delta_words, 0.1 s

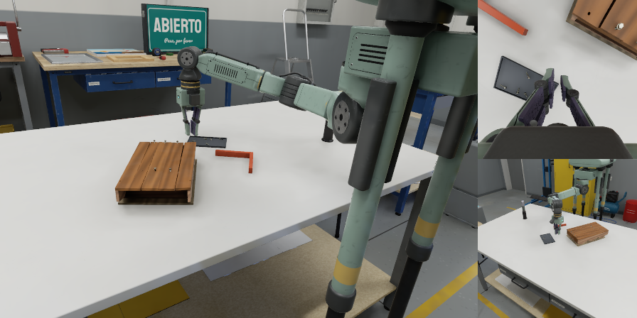R -149 384 1112, 0 100 0, -88 0 -48, 11. Base. Camera 460, 2 40 92, 100 -5 0

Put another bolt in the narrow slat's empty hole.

R right 31 down 14 away 36 ccw 7 B500500500
